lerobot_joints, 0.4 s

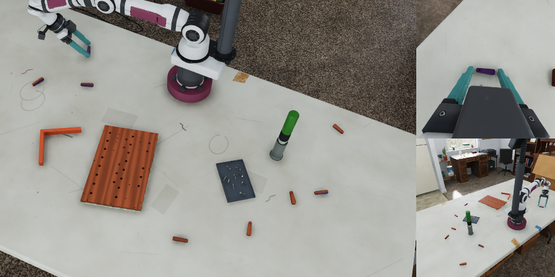R joints 81 79 39 -52 119 122, 19 -429 18, -29 52 -81, 87 49 -1, 58. Camera 1062 356 1255, -56 -13 -82, -37 92 11
{"j1.pos": 80.8, "j2.pos": 78.9, "j3.pos": 39.1, "j4.pos": -52.1, "j5.pos": 119.0, "j6.pos": 122.2, "grip.pos": 72}

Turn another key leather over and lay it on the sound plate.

{"j1.pos": 80.9, "j2.pos": 79.4, "j3.pos": 38.8, "j4.pos": -51.8, "j5.pos": 118.5, "j6.pos": 122.5, "grip.pos": 72}
